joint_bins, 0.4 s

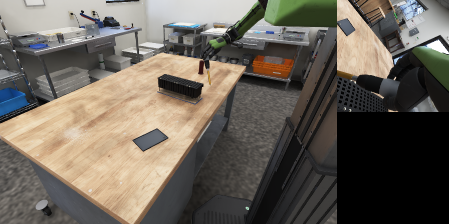R joints -40 68 46 67 23, 261 -617 273, 55 -9 -83, 60 73 32, 28, tips 15 26 124, 24 70 125, 7 68 125, -10 43 56. Torso joints 924. Base. Camera 274 539 606, 16 -83 -54, -98 -19 0

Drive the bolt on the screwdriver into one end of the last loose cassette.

134 129 126 141 57 35 128 128 128 128 128 128 128 128 128 128 128 128 125 128 128 128
